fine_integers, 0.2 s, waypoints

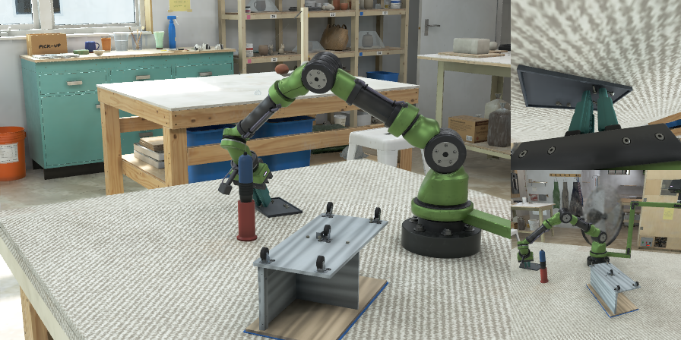R 186 -470 21, -50 -26 -83, 46 -89 0, 12. Camera 1087 1149 540, -46 -85 -23, -88 48 -2
18569,-47017,2077,27988,6765,-8529,1218

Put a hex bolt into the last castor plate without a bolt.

18570,-47022,1977,27986,6773,-8513,29
